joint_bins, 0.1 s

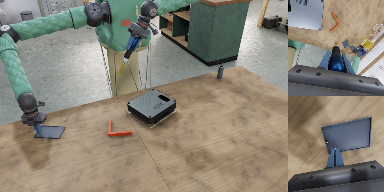R joints 42 87 -66 97 -95 66 -143, 586 -741 35, 0 1 -100, 45 89 1, 2. L joints 114 23 -101 113 -67 50 104, 622 -182 439, -1 -51 -86, 34 -81 48, 35. Torso joints 699. Camera 1693 -548 913, -76 31 -57, 39 92 -2

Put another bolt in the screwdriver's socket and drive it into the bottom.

129 128 130 132 136 131 139 0 128 128 128 128 128 128 128 0 128
